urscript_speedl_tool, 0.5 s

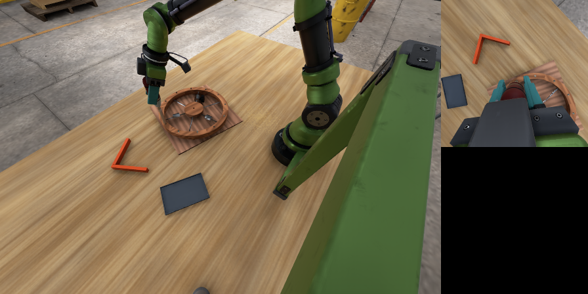R -235 352 440, -39 91 -13, -35 -1 94, 39. Camera 534, 0 83 55, 100 0 0

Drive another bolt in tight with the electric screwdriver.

speedl(in_tool([-0.009, 0.000, 0.022, 0.00, 0.00, 0.00]), a=5)
rq_move(175)
